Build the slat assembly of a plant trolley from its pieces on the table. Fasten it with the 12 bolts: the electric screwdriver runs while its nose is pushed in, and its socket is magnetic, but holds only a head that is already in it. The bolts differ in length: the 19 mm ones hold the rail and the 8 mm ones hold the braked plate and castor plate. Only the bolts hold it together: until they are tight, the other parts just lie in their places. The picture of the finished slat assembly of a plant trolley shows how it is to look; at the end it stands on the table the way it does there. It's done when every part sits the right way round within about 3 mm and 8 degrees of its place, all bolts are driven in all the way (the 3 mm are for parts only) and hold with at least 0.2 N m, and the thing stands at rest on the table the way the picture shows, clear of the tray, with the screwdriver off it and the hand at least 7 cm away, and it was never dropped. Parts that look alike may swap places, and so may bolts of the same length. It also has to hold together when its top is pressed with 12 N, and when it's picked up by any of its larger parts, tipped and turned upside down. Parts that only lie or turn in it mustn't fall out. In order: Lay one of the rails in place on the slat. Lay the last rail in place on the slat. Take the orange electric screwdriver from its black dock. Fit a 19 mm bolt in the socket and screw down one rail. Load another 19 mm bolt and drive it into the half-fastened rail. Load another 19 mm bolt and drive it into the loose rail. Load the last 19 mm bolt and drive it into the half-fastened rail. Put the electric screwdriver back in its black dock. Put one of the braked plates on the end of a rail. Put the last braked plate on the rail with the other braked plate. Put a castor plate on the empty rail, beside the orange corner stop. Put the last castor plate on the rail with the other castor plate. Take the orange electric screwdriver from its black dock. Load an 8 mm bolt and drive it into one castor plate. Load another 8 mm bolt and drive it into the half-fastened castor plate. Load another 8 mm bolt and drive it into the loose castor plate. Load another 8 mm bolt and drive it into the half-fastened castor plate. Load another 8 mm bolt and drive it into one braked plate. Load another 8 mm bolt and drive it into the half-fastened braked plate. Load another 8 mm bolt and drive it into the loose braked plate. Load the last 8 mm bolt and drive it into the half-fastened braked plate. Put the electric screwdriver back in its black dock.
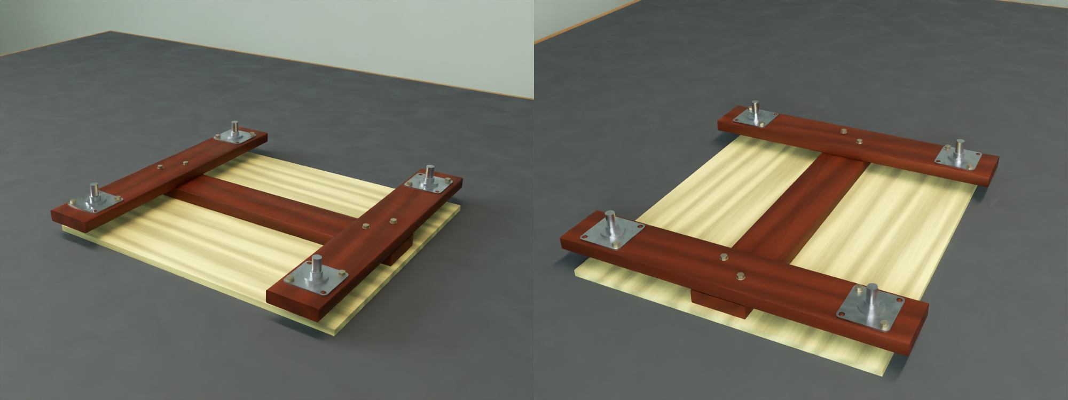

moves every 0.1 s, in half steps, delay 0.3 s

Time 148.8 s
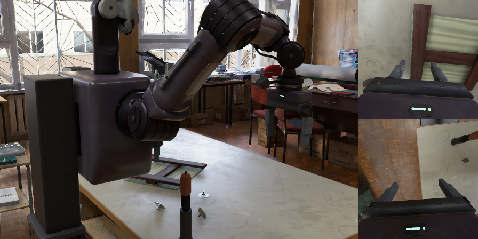C512 R568564500500600500446500584110e522491440 L468636668498600501543500590068e404548642

R498442496e509436501 L498440499e506442502
R499448497e510438499 L498448499e506448502
R499458497e513442499 L499456497e506458502
R499470497e513456499 L501470498e506470502
